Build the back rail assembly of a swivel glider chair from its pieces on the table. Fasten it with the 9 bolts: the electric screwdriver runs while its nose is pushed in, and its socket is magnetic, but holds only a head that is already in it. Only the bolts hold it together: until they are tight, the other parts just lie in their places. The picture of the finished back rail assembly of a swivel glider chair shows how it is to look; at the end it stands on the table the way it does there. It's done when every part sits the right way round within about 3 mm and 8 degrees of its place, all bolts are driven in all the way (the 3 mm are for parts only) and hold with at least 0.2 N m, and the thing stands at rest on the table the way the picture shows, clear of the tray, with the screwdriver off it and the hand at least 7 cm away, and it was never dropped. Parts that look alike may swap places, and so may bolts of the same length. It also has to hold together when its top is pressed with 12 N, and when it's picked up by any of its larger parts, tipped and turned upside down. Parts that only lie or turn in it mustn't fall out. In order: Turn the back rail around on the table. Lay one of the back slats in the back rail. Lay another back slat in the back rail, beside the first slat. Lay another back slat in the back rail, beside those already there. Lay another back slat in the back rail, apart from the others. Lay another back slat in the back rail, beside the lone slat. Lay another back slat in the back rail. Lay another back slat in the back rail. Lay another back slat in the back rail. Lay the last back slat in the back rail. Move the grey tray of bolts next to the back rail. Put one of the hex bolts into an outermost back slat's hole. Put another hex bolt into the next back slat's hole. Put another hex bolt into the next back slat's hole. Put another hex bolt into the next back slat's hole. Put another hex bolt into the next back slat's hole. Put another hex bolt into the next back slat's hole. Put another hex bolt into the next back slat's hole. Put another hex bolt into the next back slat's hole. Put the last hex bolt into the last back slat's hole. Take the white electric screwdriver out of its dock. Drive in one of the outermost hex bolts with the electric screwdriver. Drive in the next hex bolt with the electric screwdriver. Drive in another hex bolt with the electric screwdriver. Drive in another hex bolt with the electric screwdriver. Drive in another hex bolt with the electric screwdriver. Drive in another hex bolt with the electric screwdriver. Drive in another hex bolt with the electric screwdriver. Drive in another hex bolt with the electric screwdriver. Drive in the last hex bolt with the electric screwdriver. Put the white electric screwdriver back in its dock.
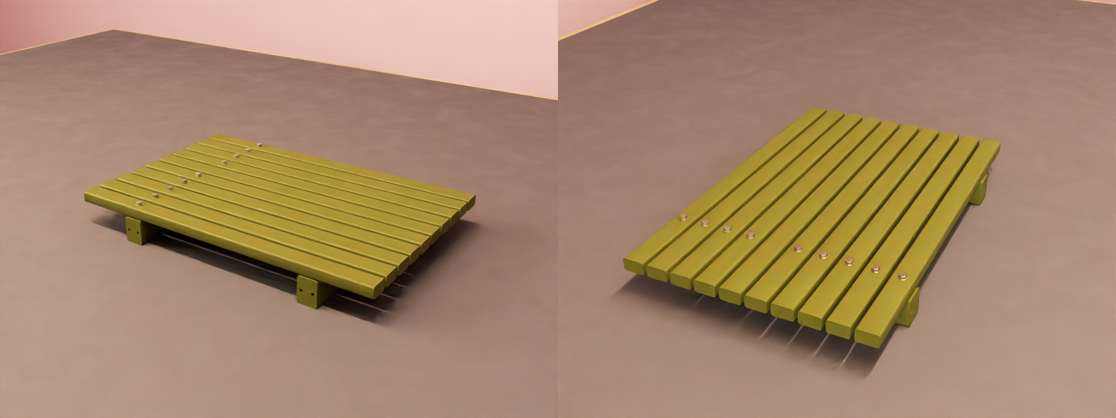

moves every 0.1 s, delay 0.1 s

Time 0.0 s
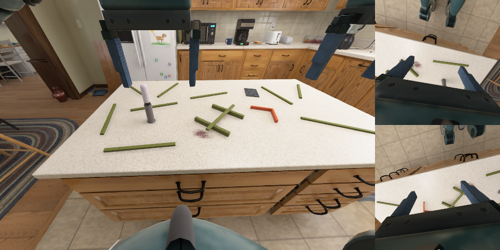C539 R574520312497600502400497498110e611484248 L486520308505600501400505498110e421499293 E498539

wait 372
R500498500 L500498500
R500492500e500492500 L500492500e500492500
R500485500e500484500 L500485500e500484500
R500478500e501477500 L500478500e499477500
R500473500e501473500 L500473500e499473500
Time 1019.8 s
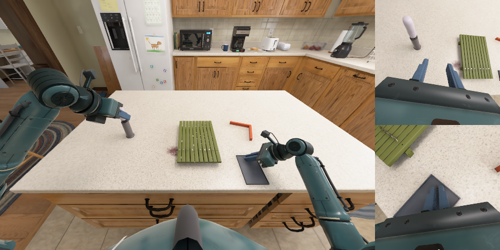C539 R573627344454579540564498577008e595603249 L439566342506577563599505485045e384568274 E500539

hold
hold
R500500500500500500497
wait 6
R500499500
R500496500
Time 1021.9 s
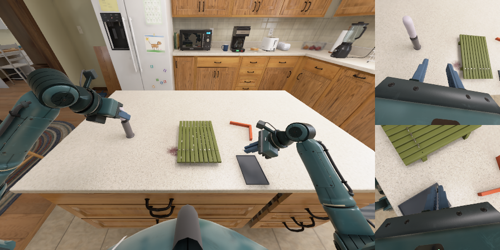C539 R567611345460583538533474591006e601597257 L439566342506577563599505485045e384568274 E500539

R487491502510478486500
R486493502510478485500
R486494503510478485500
R487495503510478485500
R487495503510477486500
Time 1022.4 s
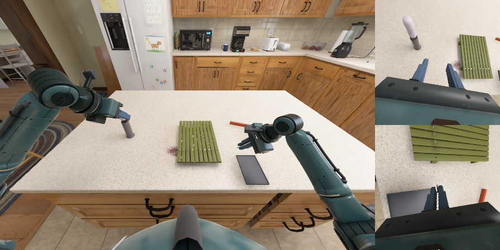C539 R559607346468587538484455588006e603593263 L439566342506577563599505485045e384568274 E500539

R487496503510477486500
R487496503510478485500
R487496502510478485500
R487496502510478485500
R487498503510478486500
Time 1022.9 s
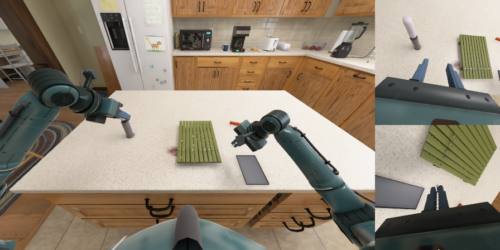C539 R551604347475587543438452562006e603589268 L439566342506577563599505485045e384568274 E500539

R487499503510477486500
R487500503510477485500
R486501503510478485500
R485501503510478485500
R485502503510478485500
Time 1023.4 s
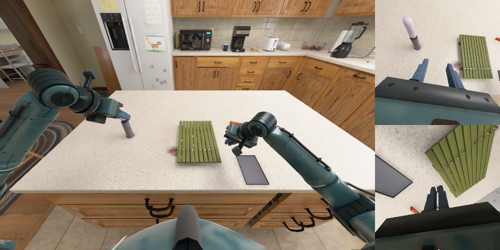C539 R543604348480585549408466521006e603586272 L439566342506577563599505485045e384568274 E500539

R486503502510478486500
R487504502509479487500
R490507502507483489500
R493512501506487492500
R496515501504492495500
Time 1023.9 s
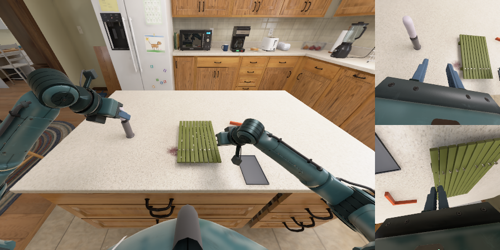C539 R536606349481581556402490481006e603584274 L439566342506577563599505485045e384568274 E500539

R498516500
R499512500500499499500
R500509500
hold
hold
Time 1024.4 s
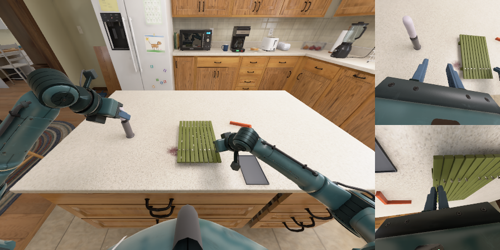C539 R535613349481580557404497473006e603586272 L439566342506577563599505485045e384568274 E500539

hold
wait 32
R500502500
R500503500501499499500
R500504500
R500504500
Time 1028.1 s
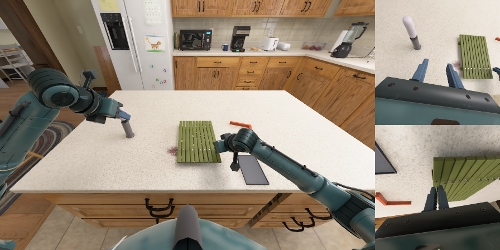C539 R534614349481580557404497472006e603586272 L439566342506577563599505485045e384568274 E500539

R500504500
R500503500
R500503501
R500504501
R500503500
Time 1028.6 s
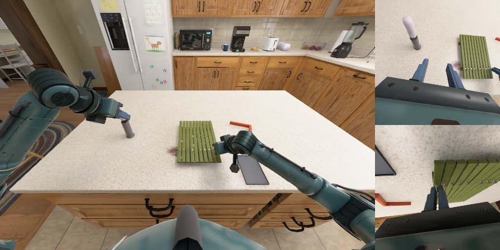C539 R534616349481580558404497472006e603586271 L439566342506577563599505485045e384568274 E500539

R500503499
R500502500
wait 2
R500501500
hold
R500502500
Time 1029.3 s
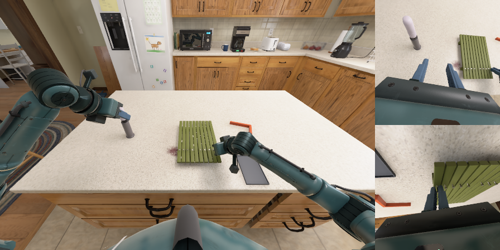C539 R534617349481580558404497472006e603587271 L439566342506577563599505485045e384568274 E500539

hold
R500502500
hold
hold
hold
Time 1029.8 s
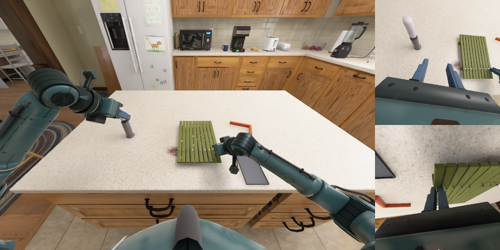C539 R534618349481580557404497472006e603587271 L439566342506577563599505485045e384568274 E500539

hold
Re488517492
hold
hold
hold
hold
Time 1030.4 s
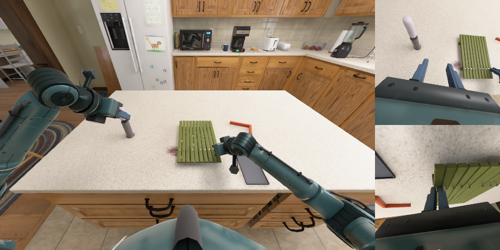C539 R534618349481580557404497472006e600591269 L439566342506577563599505485045e384568274 E500539

hold
hold
hold
hold
hold
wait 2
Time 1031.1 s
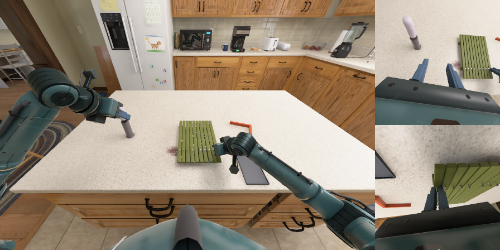C539 R534618349481580557404497472006e600591269 L439566342506577563599505485045e384568274 E500539

hold
hold
hold
hold
hold
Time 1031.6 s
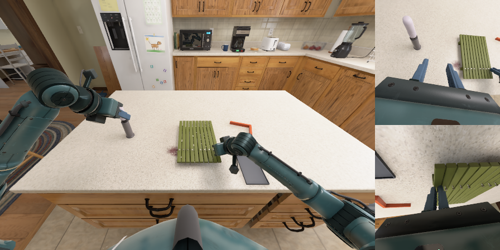C539 R534618349481580557404497472006e600591269 L439566342506577563599505485045e384568274 E500539

hold
hold
hold
hold
hold
hold
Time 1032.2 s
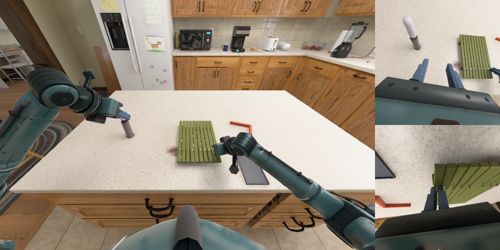C539 R534618349481580557404497472006e600591269 L439566342506577563599505485045e384568274 E500539

hold
hold
hold
hold
hold
hold
